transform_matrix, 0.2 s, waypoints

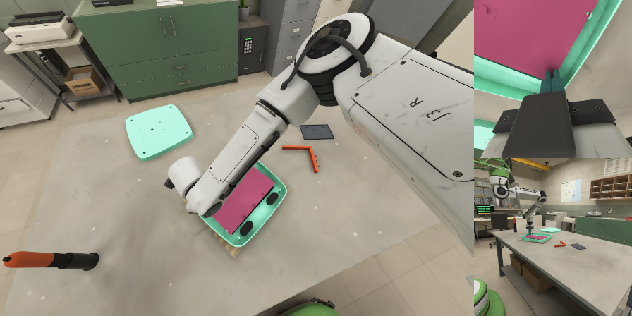R 708 217 804, 0 0 -100, -90 45 1, 5. Base. Head -20 56. Camera 509 171 1363, 52 -19 -83, -34 -94 0
matrix: -0.446 -0.895 -0.005 0.708 -0.895 0.446 0.002 0.217 0.000 0.005 -1.000 0.804; gripper: 0.005
base: 0.000 0.000 0.000
head: -0.347 0.979

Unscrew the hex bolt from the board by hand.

matrix: -0.447 -0.894 -0.006 0.708 -0.894 0.447 -0.002 0.217 0.004 0.004 -1.000 0.804; gripper: 0.011
